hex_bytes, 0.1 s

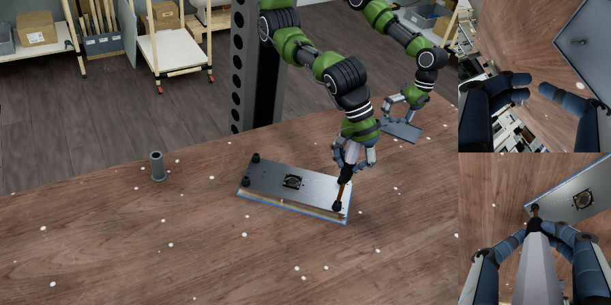R 317 712 733, 0 100 0, -71 0 70, 19, tips 0 -18 145, 12 17 146, -12 20 146. L 557 855 1104, -71 66 -25, 70 70 -15, 9, tips 0 14 129, 12 -12 131, -12 -13 131. Base. Camera 1683, 1 68 73, 100 -2 0

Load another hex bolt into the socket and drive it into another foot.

800800800800800800F7280080080080080080080080080084C8178137498E88CFEDC800800800800800800800800800800800800
